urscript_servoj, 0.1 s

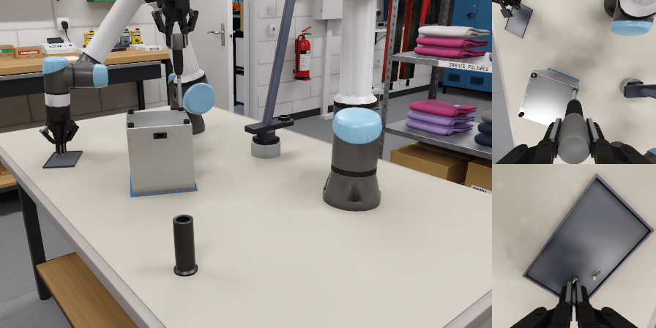R joints -14 16 126 146 94 68, 549 -421 791, 6 -8 -100, 99 14 4, 3. L joints 49 2 81 83 91 135, 296 -43 1154, 1 1 -100, -100 6 -1, 34. Camera 964 1124 1275, -58 -74 -35, -79 62 0
servoj([-0.2425, 0.2760, 2.2021, 2.5445, 1.6371, 1.1881]) # right
rq_move(245) # right
servoj([0.8466, 0.0320, 1.4219, 1.4533, 1.5877, 2.3602]) # left
rq_move(154) # left

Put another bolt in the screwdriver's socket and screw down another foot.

servoj([-0.2423, 0.2839, 2.2045, 2.5556, 1.6376, 1.1879]) # right
rq_move(235) # right
rq_move(183) # left
